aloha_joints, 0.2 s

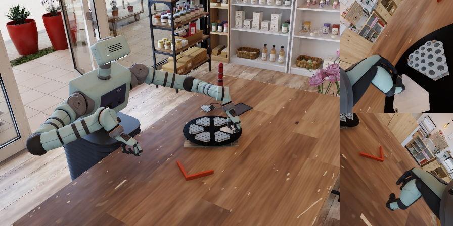R joints 56 85 -23 130 97 -91 77, 504 -259 147, 0 0 -100, 98 18 0, 18, tips 14 18 91, 14 60 92, 5 36 62. L joints 68 54 -35 74 83 -78 33, 698 288 37, -4 2 -100, -96 26 4, 7, tips 15 -25 90, 15 -54 92, 5 -36 62. Torso joints 124. Base. Camera 1402 -1101 1007, -55 68 -48, 80 59 -7
[1.192, 0.949, -0.605, 1.298, 1.442, -1.361, 0.572, 0.09, 0.015, -0.025, 0.090, 0.015, -0.054, 0.092, 0.005, -0.036, 0.062, 0.984, 1.487, -0.401, 2.263, 1.697, -1.594, 1.338, 0.22, 0.014, 0.018, 0.091, 0.014, 0.060, 0.092, 0.005, 0.036, 0.062, 0.124, 0.000, 0.000, 0.000]

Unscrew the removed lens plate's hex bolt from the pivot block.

[1.205, 0.920, -0.548, 1.165, 1.661, -1.364, 0.103, 0.09, 0.015, -0.025, 0.090, 0.015, -0.053, 0.092, 0.005, -0.036, 0.062, 0.983, 1.487, -0.401, 2.263, 1.697, -1.594, 1.338, 0.23, 0.013, 0.018, 0.091, 0.014, 0.060, 0.092, 0.005, 0.036, 0.063, 0.124, 0.000, 0.000, 0.000]
